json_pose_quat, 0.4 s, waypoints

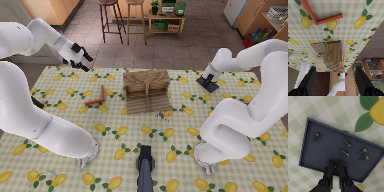R 557 -432 28, 0 0 -100, -53 -85 0, 11. L 479 353 256, 0 -57 -82, 100 0 0, 75. Camera -89 3 796, 55 2 -83, 4 -100 0
{"right": {"position": [0.557, -0.432, 0.028], "rotation": [0.000, -0.962, 0.273, 0.000], "gripper": 0.011}, "left": {"position": [0.479, 0.353, 0.256], "rotation": [0.212, 0.675, 0.674, -0.211], "gripper": 0.075}}

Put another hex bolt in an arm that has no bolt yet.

{"right": {"position": [0.559, -0.432, 0.029], "rotation": [0.000, -0.963, 0.269, 0.000]}, "left": {"position": [0.479, 0.352, 0.256]}}
